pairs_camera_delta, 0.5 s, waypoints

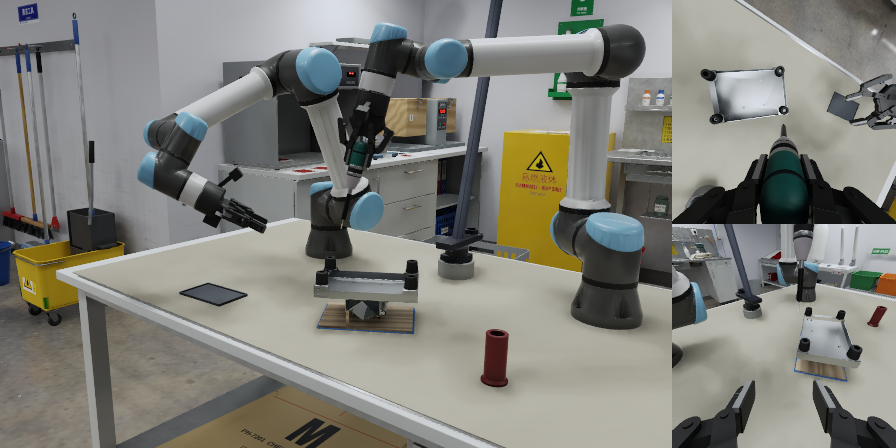R -185 -2 1416, 88 45 17, 8 22 -97, 61. L 52 -154 1365, -24 95 19, -94 -27 19, 35. Camera 503, 0 -98 -22

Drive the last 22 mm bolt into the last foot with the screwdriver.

R: position x=-45 y=-21 z=-8 rotation rx=+0.1 ry=-0.1 rz=-0.4 | L: position x=+99 y=+32 z=-37 rotation rx=+0.9 ry=+1.9 rz=-9.5 grip=-10
